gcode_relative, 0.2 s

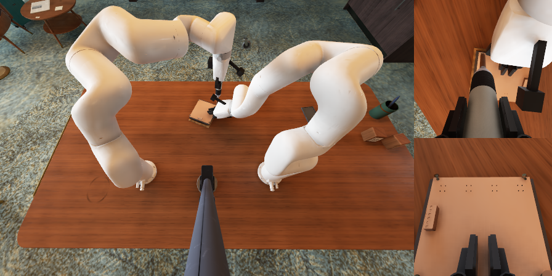R 413 -27 57, 31 71 -64, 92 -40 0, 10. L 464 -57 233, 0 0 -100, -96 26 0, 31. Camera -100 0 786, 42 0 -91, 0 -100 0

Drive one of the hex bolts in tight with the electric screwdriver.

T1 G91 G1 X0.0 Y0.0 Z0.0 A0.0 B0.0 C0.0 S10.0
T2 G91 G1 X0.5 Y0.0 Z2.0 A0.0 B0.0 C0.0 S0.0
